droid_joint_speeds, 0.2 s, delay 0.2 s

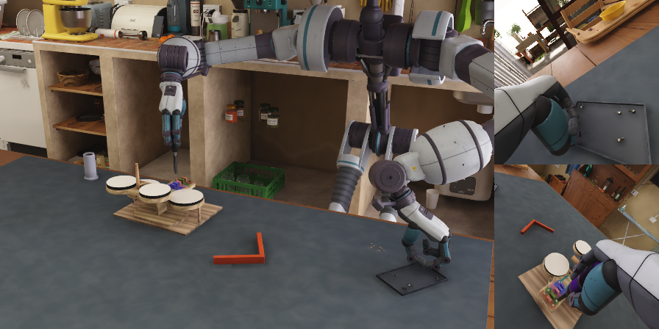R joints 25 78 9 119 77 -65 8, 609 -458 974, -1 -1 -100, 94 34 -1, 25, tips 21 36 153, 33 81 154, 9 82 154. L joints 110 47 -106 103 59 -103 152, 687 326 775, 1 3 -100, 3 -100 -3, 0, tips 24 -50 133, 28 -66 135, 9 -55 85. Torso joints 417. Base. Camera 2017 472 1547, -84 -41 -37, -44 90 0

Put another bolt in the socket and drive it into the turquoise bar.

[-0.02, -0.02, -0.03, -0.01, -0.03, 0.02, -0.01, 0.91, 0.000, 0.000, 0.000, 0.000, 0.000, 0.000, 0.000, 0.000, 0.000, 0.07, -0.10, -0.09, -0.01, -0.02, 0.02, -0.34, 1.00, 0.000, 0.000, 0.000, 0.000, 0.000, 0.000, 0.000, 0.000, 0.000, 0.018, 0.000, 0.000, 0.00]
